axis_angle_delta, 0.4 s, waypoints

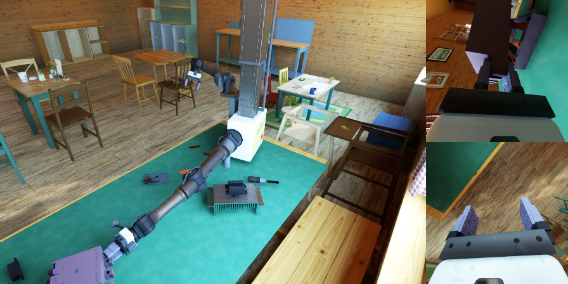R 490 -109 380, 6 43 -90, 72 60 34, 82. L 179 1092 115, 22 97 -8, 0 -8 -100, 26. Base. Camera -453 1471 1024, 37 -77 -53, -90 -44 0

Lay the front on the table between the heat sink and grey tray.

right position: 0.0 0.0 0.0; rotation: 0.06 -0.80 0.60 0.1
left position: 1.9 -15.7 -0.5; rotation: 0.06 -0.03 1.00 8.2; gripper: 0.0
